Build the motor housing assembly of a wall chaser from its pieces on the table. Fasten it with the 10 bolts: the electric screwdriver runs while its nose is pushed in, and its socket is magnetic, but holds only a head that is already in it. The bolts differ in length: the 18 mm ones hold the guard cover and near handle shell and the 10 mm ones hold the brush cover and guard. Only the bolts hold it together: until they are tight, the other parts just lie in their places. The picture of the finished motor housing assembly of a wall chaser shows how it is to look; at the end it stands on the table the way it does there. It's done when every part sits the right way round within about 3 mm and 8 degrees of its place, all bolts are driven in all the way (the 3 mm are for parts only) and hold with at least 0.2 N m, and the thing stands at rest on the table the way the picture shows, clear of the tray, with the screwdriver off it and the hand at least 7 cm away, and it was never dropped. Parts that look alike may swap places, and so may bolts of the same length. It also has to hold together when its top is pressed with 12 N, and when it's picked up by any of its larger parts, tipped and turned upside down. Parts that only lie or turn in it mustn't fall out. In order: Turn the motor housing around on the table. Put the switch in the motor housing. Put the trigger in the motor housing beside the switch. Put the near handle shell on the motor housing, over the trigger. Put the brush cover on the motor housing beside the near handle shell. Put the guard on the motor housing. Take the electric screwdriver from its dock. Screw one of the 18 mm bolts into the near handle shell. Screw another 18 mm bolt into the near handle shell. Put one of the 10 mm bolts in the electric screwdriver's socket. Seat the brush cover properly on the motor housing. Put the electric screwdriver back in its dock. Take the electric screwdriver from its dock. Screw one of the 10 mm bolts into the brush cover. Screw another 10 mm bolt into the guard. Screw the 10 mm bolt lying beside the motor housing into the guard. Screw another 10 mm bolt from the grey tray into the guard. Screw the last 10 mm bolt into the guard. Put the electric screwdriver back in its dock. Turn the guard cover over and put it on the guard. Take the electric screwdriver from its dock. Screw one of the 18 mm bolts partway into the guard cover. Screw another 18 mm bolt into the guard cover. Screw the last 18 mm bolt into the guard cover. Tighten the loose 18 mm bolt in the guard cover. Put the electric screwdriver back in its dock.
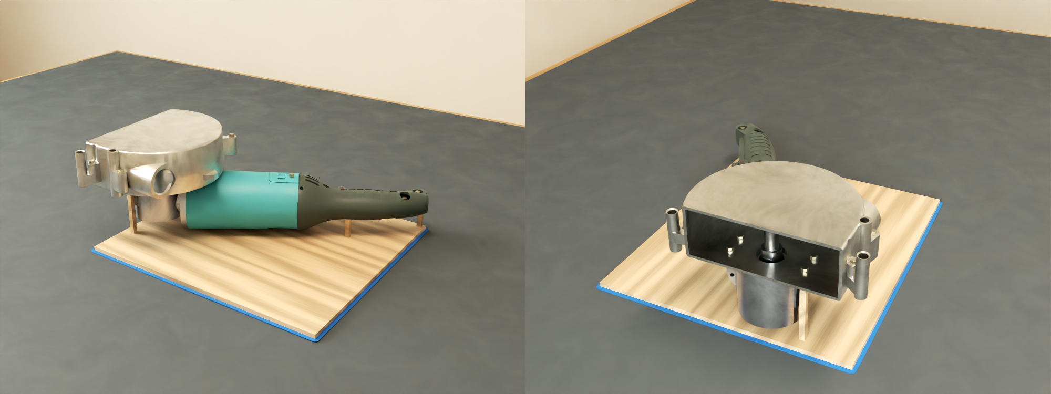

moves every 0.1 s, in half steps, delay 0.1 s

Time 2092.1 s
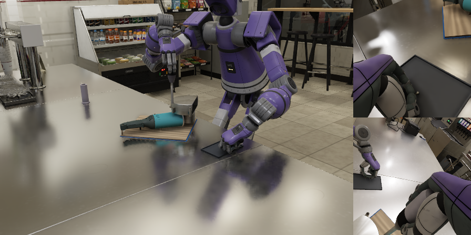C520 R493573598503600497507497400029t515522624i523566625m506567626r490543555e469576673 L549644542495595531596495529000t518461606i519449608m507455563r490457556e613596594

Rt502531490
hold
hold
Rt503531490
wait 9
Rt504531490
hold
hold
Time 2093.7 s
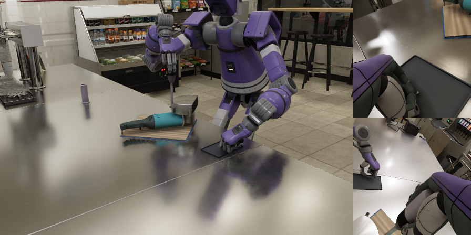C520 R493573598503600497507497400029t514522624i523566625m506567626r490543555e469576673 L549644542495595531596495529000t518461606i519449608m507455563r490457556e613596594

Rt503531490
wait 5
Li503513490
hold
hold
hold
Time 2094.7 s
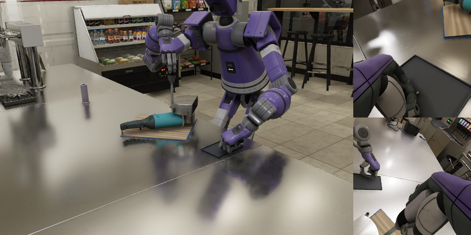C520 R493573598503600497507497400030t515522624i523566625m506567626r490543555e469576673 L549644542495595531596495529000t518461606i519449608m507455563r490457556e613596594

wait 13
R500494500500502500500 L500500500
R501482496501506496500 L500494500
R499472485500512487500 L500486500t501490495
R493480470499524475500 L502474499
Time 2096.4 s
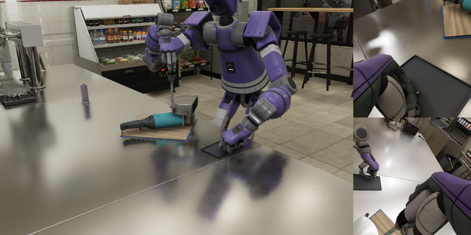C520 R493572597505600497505497400030t515522624i523566625m506567626r490543555e469575672 L549644542495595531596495529000t518461606i519449608m507455563r490457556e613596594

R487494458500536464500 L502466499
R487502454499542458500 L500454500
R487502452499544456500 L496446501504496501500
R487502452497544456500e507504495 L482454504515484505500
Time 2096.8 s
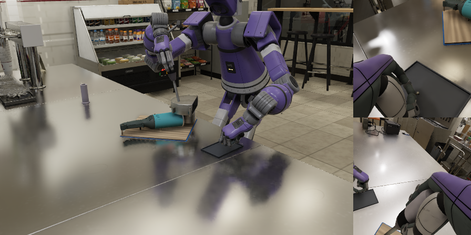C520 R492569589529596493480499402029t515522624i523566625m506567626r490543555e472576668 L549637542495595531596495529000t518461606i519449608m507455563r490457556e615594593

R486502450497544456500e502500499 L467470508524472508500
R485502452499544456500e498498501 L457486511529468511500
R490506455499544456500e502504499 L457494511529466511500
R490518457497544458500e502512506 L460498513529466511500
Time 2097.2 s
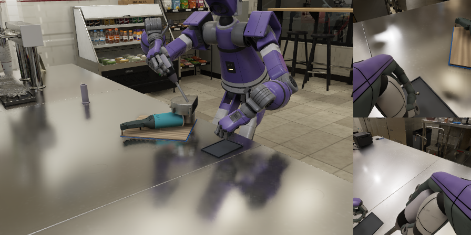C520 R490570578555581479451511414029t515522624i523566625m506567626r490543555e474577667 L542629544484588544590495544000t518461606i519449608m507455563r490457556e612595593

R494540460498540460500 L458498513529466511500
R494568472498528471500 L458498513529466511500
R500590483499516485500e515550522 L458498513528466511500
R503596490501508496500e504538528 L464498513525468510500
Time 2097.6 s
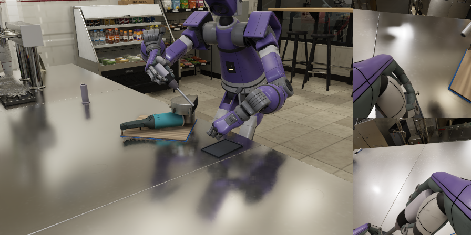C520 R489578568567563461434527430029t514522624i523566625m506567626r490543555e476583668 L532628547464575556576489564000t518461606i519449608m507455563r490457556e609599596

R506586493e503528525 L468496512525472510500
R512554493 L473498508520478508500
R514524493 L481500505512484504500
R511508494t504531490 L491502503
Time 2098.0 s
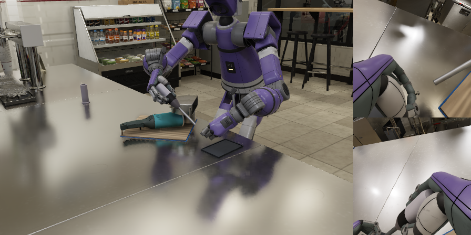C520 R491596566567562459432528432029t514522624i523566625m506567626r490543555e478589673 L524627549448562559562481576000t518461606i519449608m507455563r490457556e607603600

R506502498 L496502501501498502500
R502500499 L500500500
R500500500
hold
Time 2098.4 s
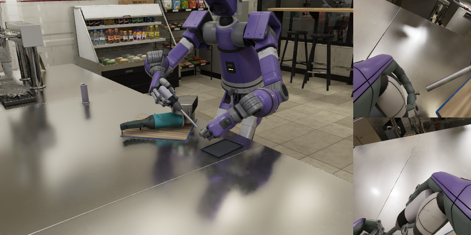C520 R492597565567562459432528432029t514522624i523566625m506567626r490543555e479590672 L523627550445559558560480577000t518461606i519449608m507455563r490457556e607604601

hold
hold
Rt505531490
hold
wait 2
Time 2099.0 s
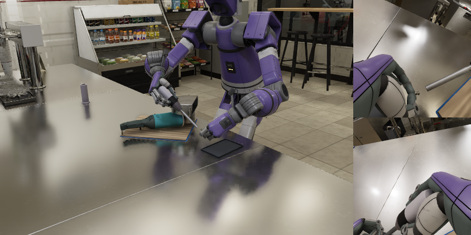C520 R492597565567562459432528432029t515522624i523566625m506567626r490543555e479590672 L523627550445560558560480577000t518461606i519449608m507455563r490457556e607604601

hold
hold
hold
Lt500490495
hold
hold
hold
hold
Li503513489
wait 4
Rt503531490
hold
hold
